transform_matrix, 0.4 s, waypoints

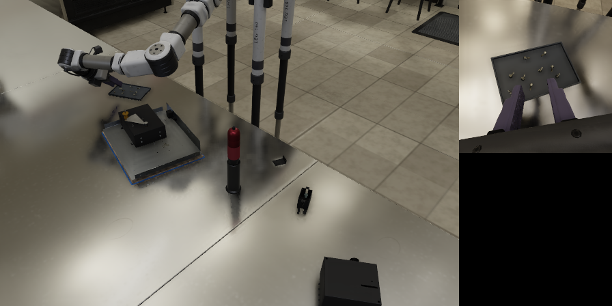R 532 -258 63, -68 13 -72, -10 96 27, 32. Base. Camera 1429 884 856, -64 -42 -64, -55 83 0
matrix: -0.722 -0.103 -0.684 0.532 -0.256 0.958 0.126 -0.258 0.642 0.266 -0.719 0.063; gripper: 0.032
base: 0.000 0.000 0.000

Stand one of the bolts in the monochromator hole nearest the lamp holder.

matrix: -0.438 0.182 -0.881 0.509 0.063 0.983 0.171 -0.295 0.897 0.019 -0.442 0.034
